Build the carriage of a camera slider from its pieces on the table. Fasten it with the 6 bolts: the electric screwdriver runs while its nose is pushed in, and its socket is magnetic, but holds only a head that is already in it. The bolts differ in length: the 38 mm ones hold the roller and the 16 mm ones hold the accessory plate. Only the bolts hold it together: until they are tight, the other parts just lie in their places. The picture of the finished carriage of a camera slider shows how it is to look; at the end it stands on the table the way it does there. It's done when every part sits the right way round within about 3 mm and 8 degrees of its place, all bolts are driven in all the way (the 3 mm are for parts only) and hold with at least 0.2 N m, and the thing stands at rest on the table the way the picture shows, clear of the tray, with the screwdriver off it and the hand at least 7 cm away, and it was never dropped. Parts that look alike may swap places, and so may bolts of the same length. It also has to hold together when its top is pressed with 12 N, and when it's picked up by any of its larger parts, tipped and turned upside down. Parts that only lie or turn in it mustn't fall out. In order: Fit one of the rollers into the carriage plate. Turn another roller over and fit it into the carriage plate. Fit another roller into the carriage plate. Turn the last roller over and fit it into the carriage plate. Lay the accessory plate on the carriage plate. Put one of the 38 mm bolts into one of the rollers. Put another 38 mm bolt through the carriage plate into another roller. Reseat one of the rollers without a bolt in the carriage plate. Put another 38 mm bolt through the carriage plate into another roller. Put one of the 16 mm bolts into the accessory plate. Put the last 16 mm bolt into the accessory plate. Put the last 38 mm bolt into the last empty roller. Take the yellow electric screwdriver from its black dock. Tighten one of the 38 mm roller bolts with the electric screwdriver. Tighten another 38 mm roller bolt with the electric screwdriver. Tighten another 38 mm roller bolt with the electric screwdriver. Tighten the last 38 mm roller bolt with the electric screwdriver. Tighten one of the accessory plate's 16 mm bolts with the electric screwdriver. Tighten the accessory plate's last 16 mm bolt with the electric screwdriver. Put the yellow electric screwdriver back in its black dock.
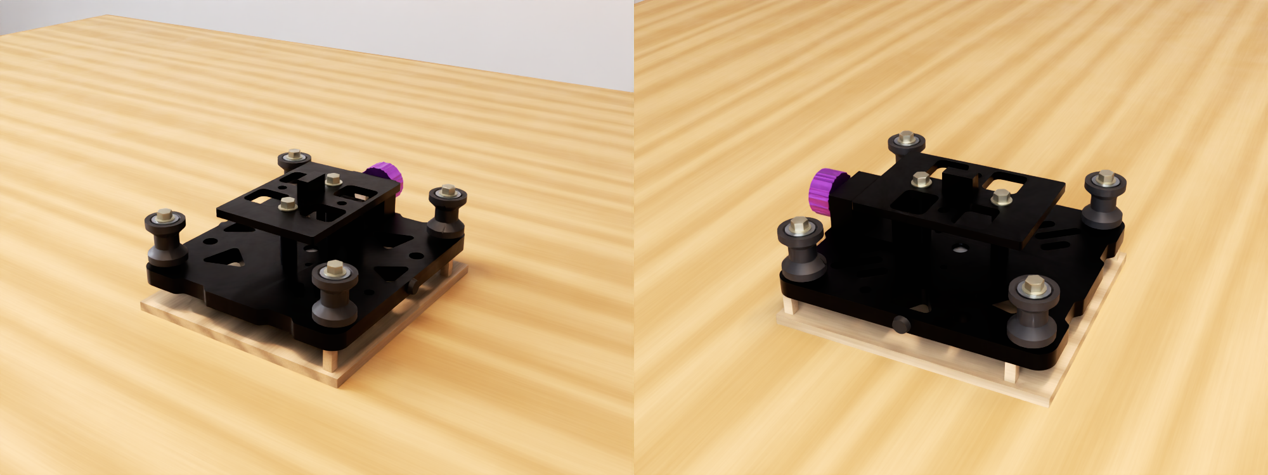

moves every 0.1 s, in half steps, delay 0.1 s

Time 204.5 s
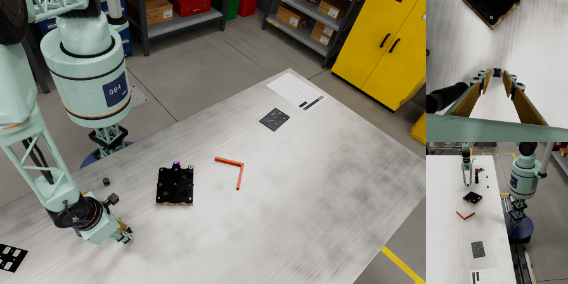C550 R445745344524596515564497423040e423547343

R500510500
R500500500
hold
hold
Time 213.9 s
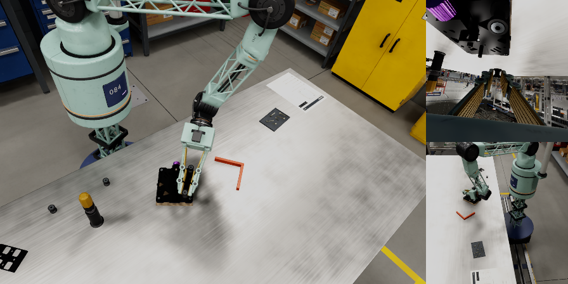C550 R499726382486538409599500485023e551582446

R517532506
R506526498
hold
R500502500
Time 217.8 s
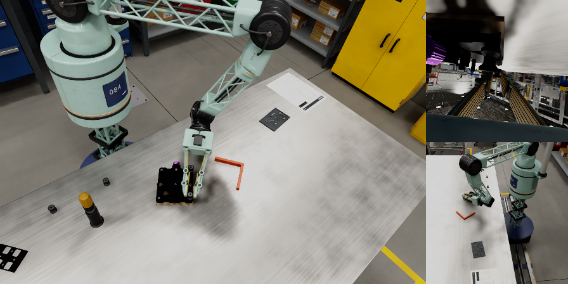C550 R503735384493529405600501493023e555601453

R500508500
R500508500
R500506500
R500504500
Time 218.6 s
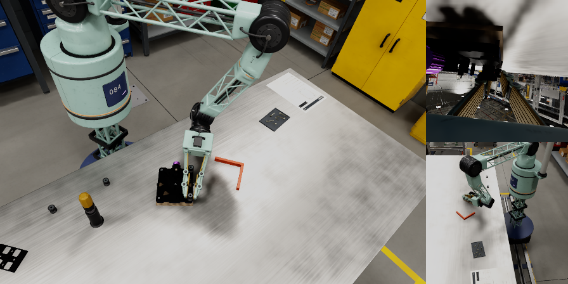C550 R503737384493528404600501493023e555604453

hold
hold
hold
hold
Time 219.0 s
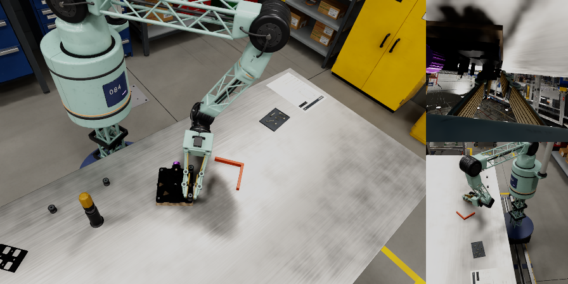C550 R503737384493529405600501493023e555603453

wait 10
R499500498500500500515
R499500498500500500513
hold
hold
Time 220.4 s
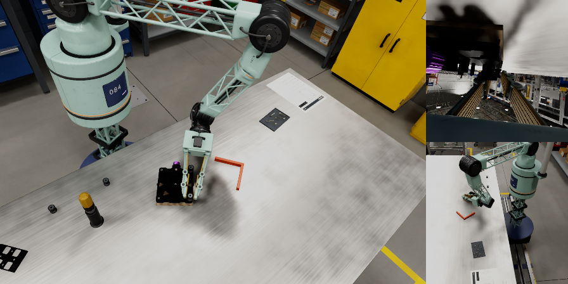C550 R503737384493529405600501493036e555603453

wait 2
R502496506
R503488514
R503478525
R502470535
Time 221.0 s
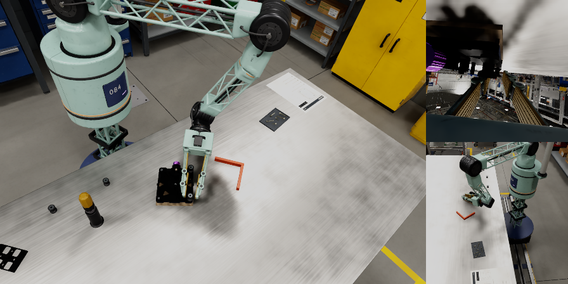C550 R503736385493529405600501493036e555602455

R504472533
R502484518
hold
hold
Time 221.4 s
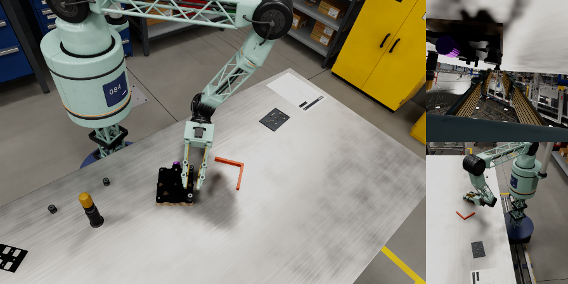C550 R504731391494529405600501494036e556597463

hold
hold
hold
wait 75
R500490500
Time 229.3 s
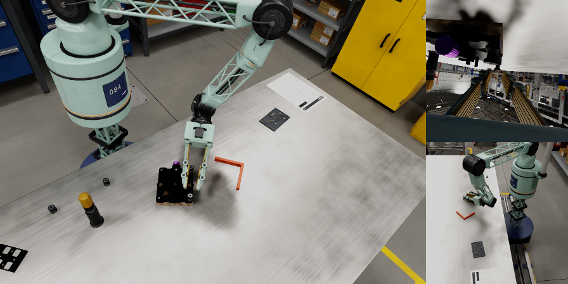C550 R504731391493529405600501493036e556598462

R497476499500500500504
R483470489508508499500
R466474478519516499500
R455482470529522498500
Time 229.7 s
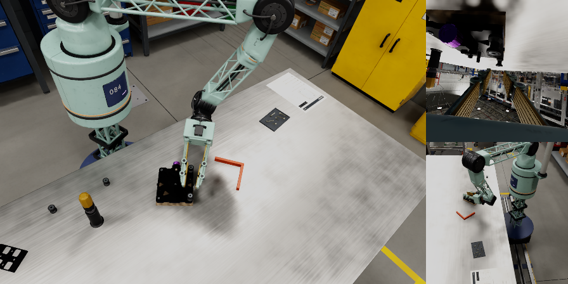C550 R502727390490532406599501490041e556592461

R455490470533522496500
R458494473534524494500
R461494474533524492500
R460494478534522489500
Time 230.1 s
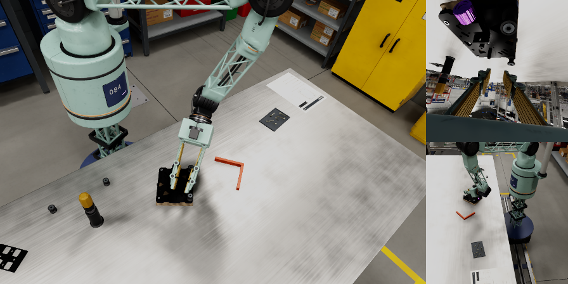C550 R492725384478552417597501475040e547571443

R461496480536520489500
R460494483536520487500
R459492487535520485500
R459492492537518484500
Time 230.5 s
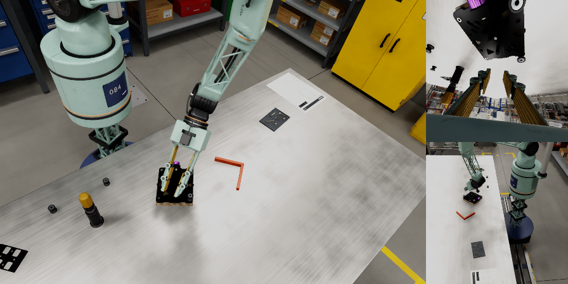C550 R484724380473570434593500463040e533551424

R459494494536516482500
R459496498535516481500
R458498503535514481500
R460498506535514479500
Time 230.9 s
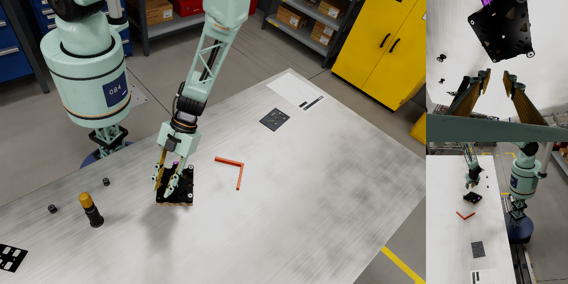C550 R476723379476586455588499452040e513535406

R459500511534512477500
R458500513533512475500
R458500513532510476500
R459500515527508480500
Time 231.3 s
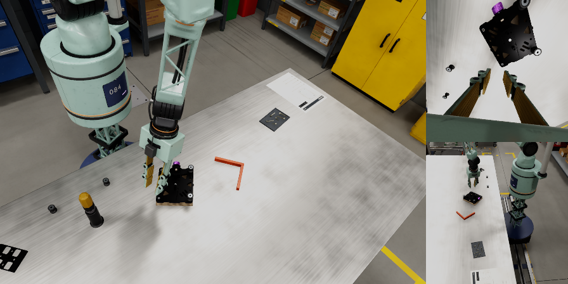C550 R467723381487596476583497445040e492525390

R461500516524506483500
R464500518522504484500
R461502516520504484500
R464502518517504483500
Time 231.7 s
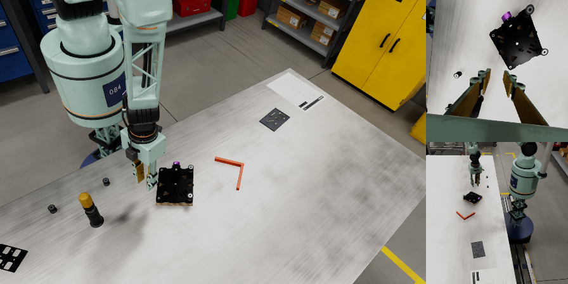C550 R459723385497599490581497442040e473522377

R466502519517504483500
R470502522518504485500
R468504524518504485500
R469504526518502485500
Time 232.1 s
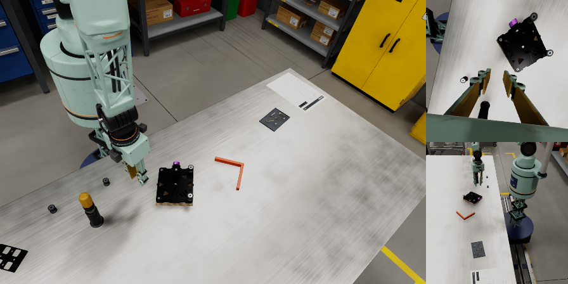C550 R452723389507600501579495439040e457522368

R472502527520502486500
R472502529521500488500
R473506531519498489500
R474510533519498489500
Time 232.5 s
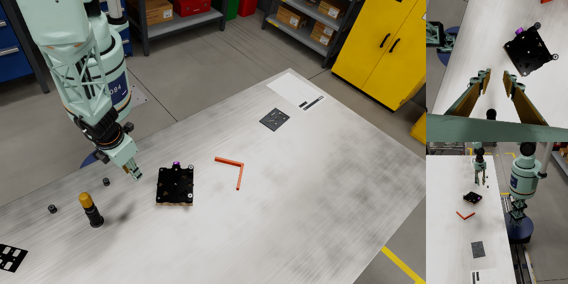C550 R446723394515598513579496438040e443525360

R478510534521498488500
R479510535521498488500
R482512538523498487500
R486516543526498484500
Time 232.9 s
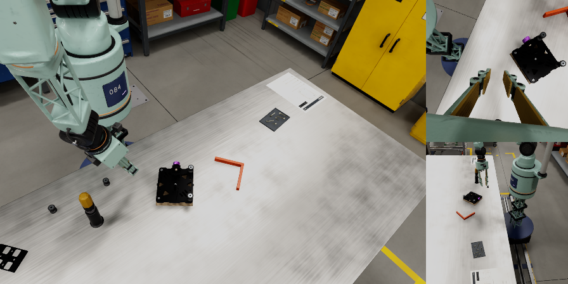C550 R441725401522594526579498439040e430530353

R487518545527498481500
R489518547530500478500
R496518548532502476500
R501520549532502476500
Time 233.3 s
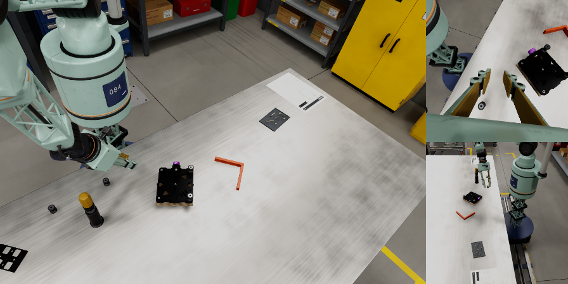C550 R439729410533584543580499440040e417542344

R505520547531504474500
R506520545531506474500
R501520544530508472500
R501524544526508473500
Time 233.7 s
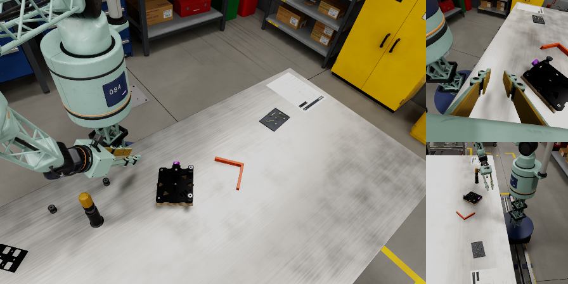C550 R440733420548566558578499437040e403562335

R501530542525510476500
R500534534518508480500
R499536520511506490500
R500532506503502497500
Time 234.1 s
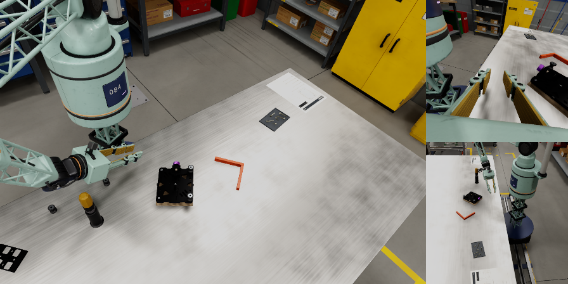C550 R440740428560548564574497433040e388587330

hold
R502506499
hold
hold
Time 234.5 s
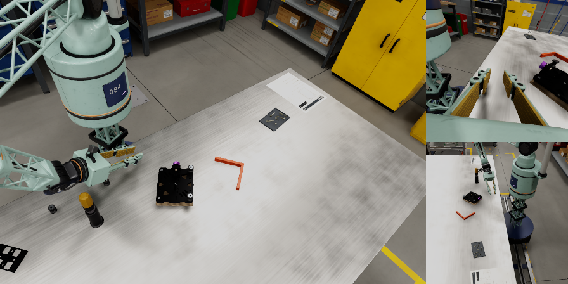C550 R440743428560547564574497433040e387594329

hold
hold
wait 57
R500492500
R497480499
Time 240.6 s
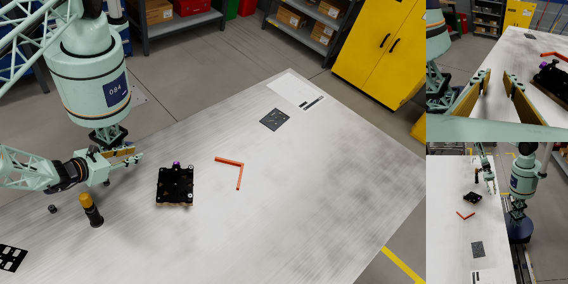C550 R440743428560548564574497433040e387594329

R496476495504506505500
R492482490511516513500
R488488485517522517500
R487492483522524520500
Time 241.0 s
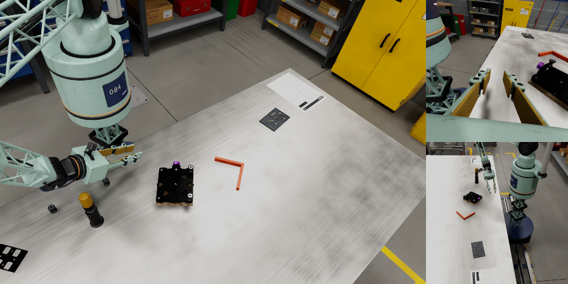C550 R439739427561548563571503429040e384589330

R487494483522526520500
R491496486522526520500
R489496487524526519500
R491496486524524519500
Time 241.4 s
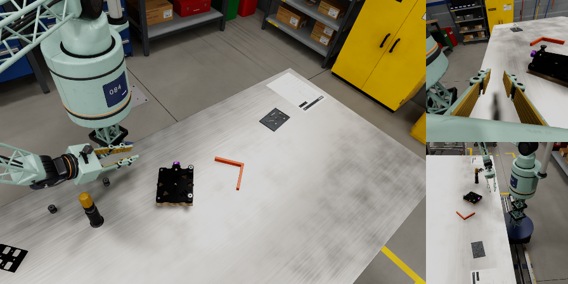C550 R436738424565548558555523420040e375588331

R489496487524524519500
R491496488524524519500
R491498488526524518500
R491498486526524518500
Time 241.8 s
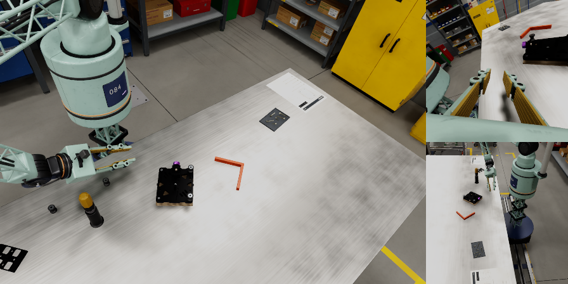C550 R434737422569548555535544417040e368588332

R489498487526524518500
R491500486526524518500
R491500488525522516500
R492500490525522516500
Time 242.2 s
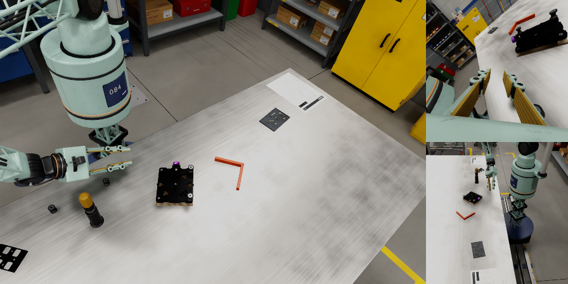C550 R431737419572547552514563423040e361588333

R490500491525522516500
R490498491528524518500
R490498491527524516500
R490498491527522516500
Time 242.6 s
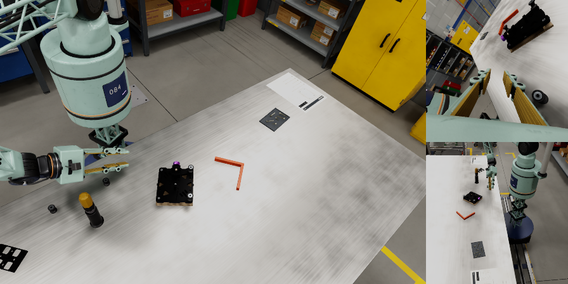C550 R430737418574546548494577436040e355589335

R490498489529522515500
R493496488529522515500
R491496488528522513500
R491498488528522513500
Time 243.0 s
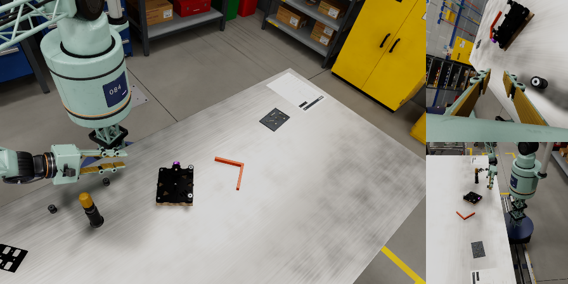C550 R428736416577545546475586456040e349589336

R492500490528522513500
R492500490528522513500
R492498490528522513500
R491498488530522512500
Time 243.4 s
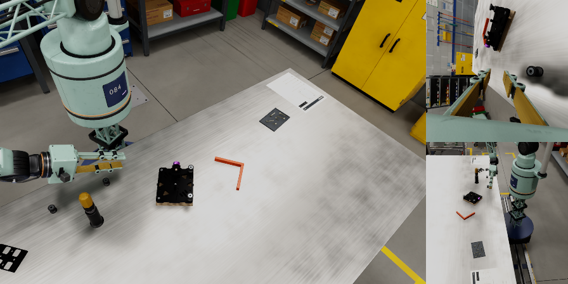C550 R426736414579544542461590479040e344590338

R494498489530522512500
R494500489530522512500
R492500490530520512500
R492500490529520511500
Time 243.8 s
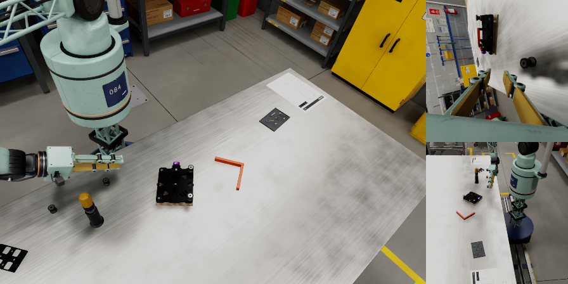C550 R425735412582542539452587506040e339590340

R492498490531522510500
R490498491531522510500
R490500489531520510500
R490498489529520511500
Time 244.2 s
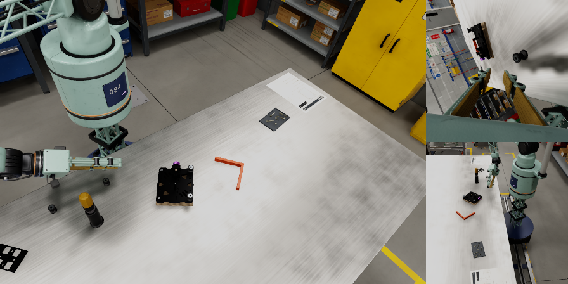C550 R423734410584541536448579532040e334591342

R491498488529520511500
R492498490531520508500
R491500488531520508500
R490498489531522508500
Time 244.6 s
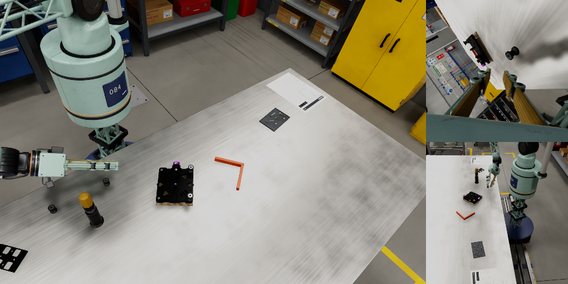C550 R421734408586539532449565556040e330591344

R491498488531522508500
R491498486531520508500
R490498484531520508500
R491498486530520506500
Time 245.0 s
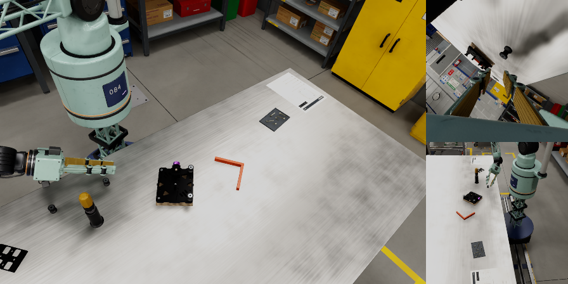C550 R420733406588538528456547576040e326591346

R491500486532520505500
R488500485532520505500
R486500486530520506500
R486502486530520506500
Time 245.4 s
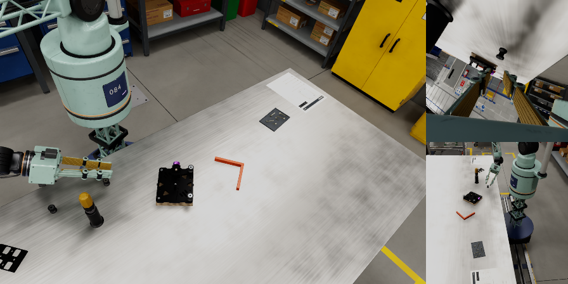C550 R418733403590536524466526590040e322591348

R487504483529518504500
R487506483527518505500
R491516486520514503500
R496528495
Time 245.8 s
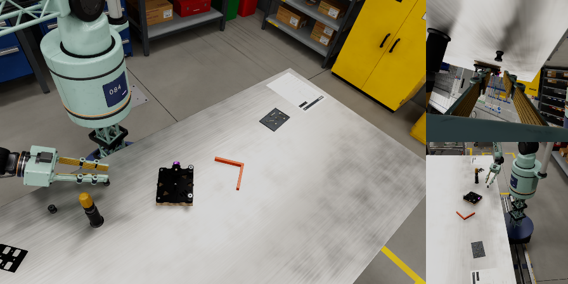C550 R415733399592535519478505597040e318592350

R498528501502502499500
R499514503
hold
hold
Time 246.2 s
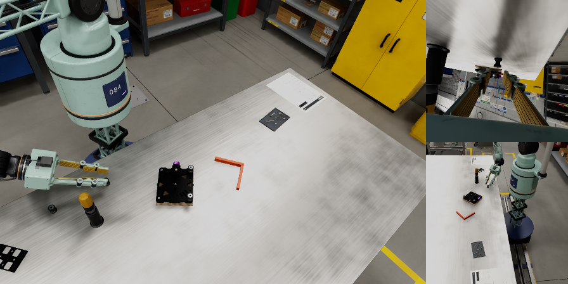C550 R414738399592534518481500598040e316597350

hold
hold
hold
hold
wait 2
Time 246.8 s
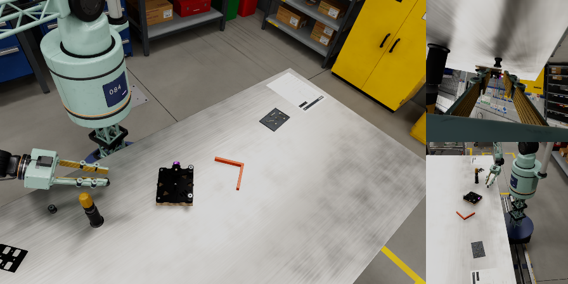C550 R414737399592535517481501598040e316597350

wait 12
R499504498
R497506499501500502500
R497508499
R497508499
R497510497
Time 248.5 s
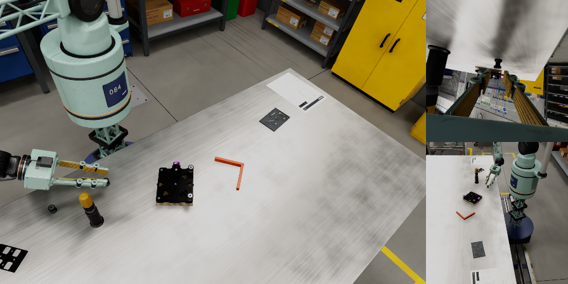C550 R414738399592535518481500598040e316597350

R497508499
R497510499
R498510501
R498512501
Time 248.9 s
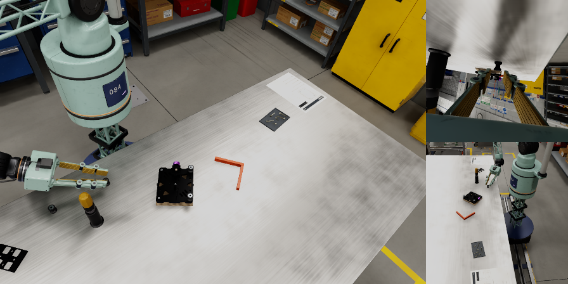C550 R413740398592535518481500598040e316599350

R501512502
R500512500
R500510500
R500510500
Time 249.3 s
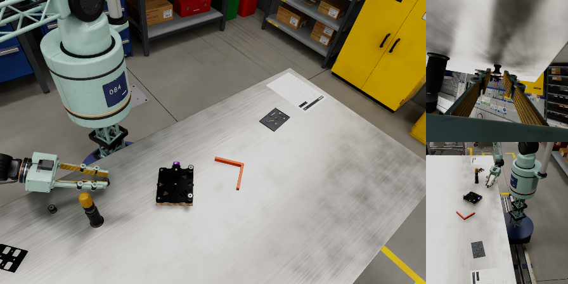C550 R413743398592535518481500598040e315601350

R500512500
R500512500
R498512501
R498512501
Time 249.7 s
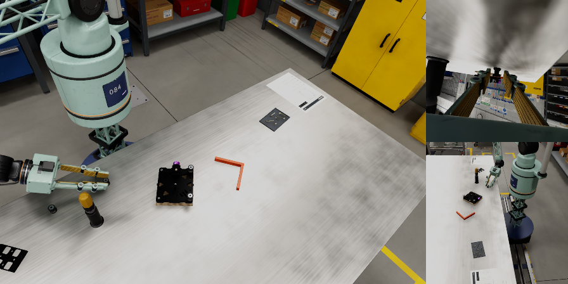C550 R413745398592535518481500598040e315603350

R500510500
R500500500
hold
hold
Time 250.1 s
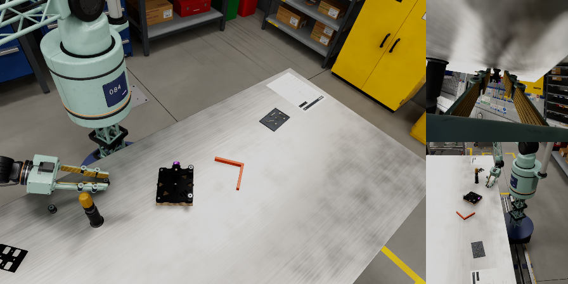C550 R413746398592534518481501598041e315605350

hold
hold
hold
hold
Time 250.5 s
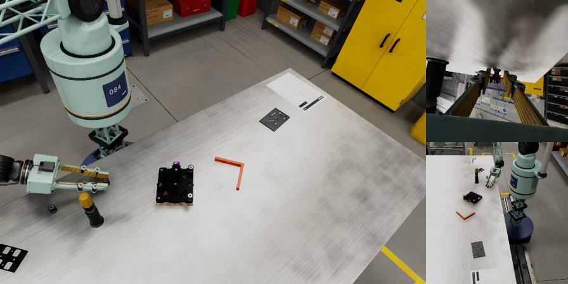C550 R413746398592535518481500598041e315604350

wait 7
R499500498
R501500497500500500470
hold
hold
hold
